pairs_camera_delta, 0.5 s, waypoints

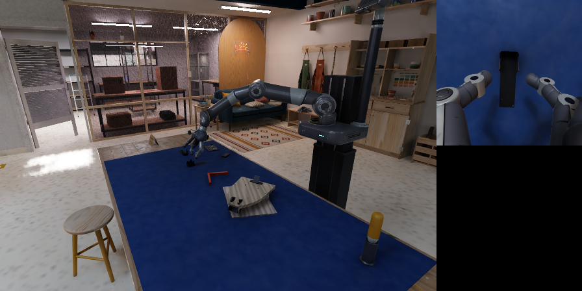R -167 58 1677, -32 94 13, -49 -28 82, 55, tips 0 -40 176, 30 125 157, 0 38 178, -30 122 159. Base. Camera 690, -2 -94 -33

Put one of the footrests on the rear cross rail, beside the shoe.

position x=-16 y=+53 z=+7 rotation rx=+0.3 ry=+0.1 rz=-0.4 grip=+1 thumb thumb_x=+0 thumb_y=+1 thumb_z=+0 index index_x=+0 index_y=+0 index_z=+0 middle middle_x=+0 middle_y=+0 middle_z=+0 ring ring_x=+0 ring_y=+3 ring_z=-3 | base forward=+0 left=+0 turn_left=+0.0
